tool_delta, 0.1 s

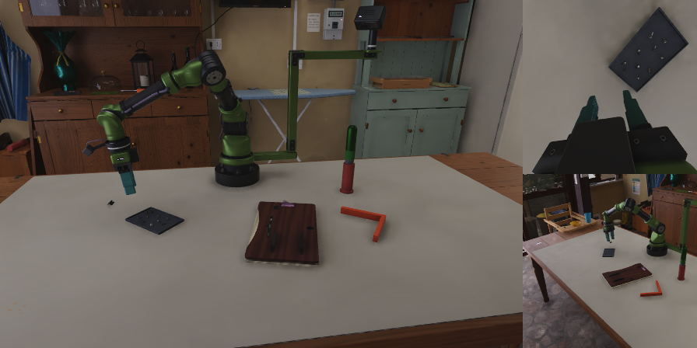R -402 425 992, 10 99 4, 30 1 -95, 47. Camera 507, 0 36 93, 100 0 0

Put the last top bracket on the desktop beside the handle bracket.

R464468505498501513500
